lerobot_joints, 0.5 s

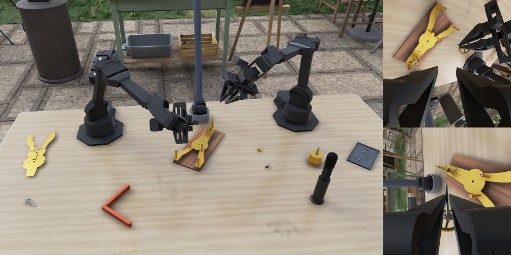R joints 41 26 77 49 96 -42, 283 -76 174, -68 40 -61, 67 -1 -74, 5. L joints 48 10 73 33 80 56, 290 52 284, -22 -56 -80, 22 -83 52, 23. Camera 1282 -183 918, -79 9 -60, 11 99 0
{"right_j1.pos": 40.8, "right_j2.pos": 26.4, "right_j3.pos": 77.4, "right_j4.pos": 48.6, "right_j5.pos": 95.8, "right_j6.pos": -41.8, "right_grip.pos": 8, "left_j1.pos": 48.0, "left_j2.pos": 10.3, "left_j3.pos": 73.1, "left_j4.pos": 32.9, "left_j5.pos": 79.9, "left_j6.pos": 55.9, "left_grip.pos": 36}

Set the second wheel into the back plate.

{"right_j1.pos": 41.7, "right_j2.pos": 33.6, "right_j3.pos": 66.9, "right_j4.pos": 65.9, "right_j5.pos": 98.4, "right_j6.pos": -58.3, "right_grip.pos": 0, "left_j1.pos": 46.7, "left_j2.pos": 8.6, "left_j3.pos": 78.6, "left_j4.pos": 38.0, "left_j5.pos": 73.2, "left_j6.pos": 54.8, "left_grip.pos": 29}
